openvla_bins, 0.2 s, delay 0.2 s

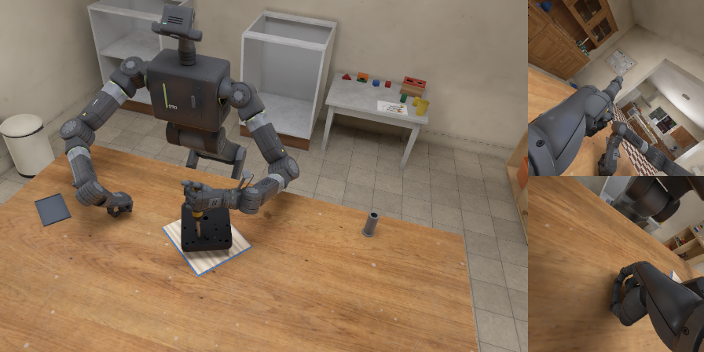R -543 146 1514, -7 76 64, 55 -51 66, 0, tips 18 40 106, 21 52 108, 6 45 63, -10 43 56, -22 42 51. L -256 23 1224, -86 -44 27, 46 -41 79, 0, tips 66 -95 79, 21 -34 65, 6 -30 59, -11 -27 54, -29 -43 71. Base. Camera 1126, 7 -76 -65

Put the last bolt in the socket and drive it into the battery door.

129 122 123 128 128 128 0 128 128 128 128 128 128 128 128 128 128 128 127 128 128 128 128 119 121 128 128 128 1 128 128 128 128 128 128 128 128 128 128 128 128 128 128 128 128 128 128
